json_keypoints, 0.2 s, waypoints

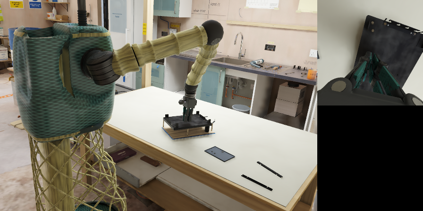R 684 -75 112, -3 1 -100, 18 98 0, 6. Base. Camera -386 -1391 800, 51 79 -34, 85 -53 4
{"arm": {"points": [687.8, -75.1, 232.2, 681.6, -87.5, 112.3, 686.4, -61.5, 112.2]}, "base": [0.0, 0.0, 0.000]}

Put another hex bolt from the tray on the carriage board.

{"arm": {"points": [692.9, -78.5, 229.2, 686.8, -90.7, 109.3, 691.5, -65.3, 109.3]}}
